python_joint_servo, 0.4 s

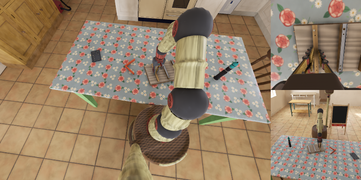R joints 21 13 41 95 0 31 -16, 506 -186 800, 1 -1 -100, -9 -100 1, 16. Torso joints 164. Base. Camera 33 171 1632, 38 -13 -91, -31 -95 0
arm.servo_j([0.373, 0.223, 0.718, 1.651, 0.000, 0.544, -0.285])
arm.gripper.move(0.016)
torso.move(0.164)
base.move(0.000, 0.000, 0.000)

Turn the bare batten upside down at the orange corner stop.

arm.servo_j([0.373, 0.198, 0.703, 1.661, 0.000, 0.573, -0.286])
arm.gripper.move(0.000)
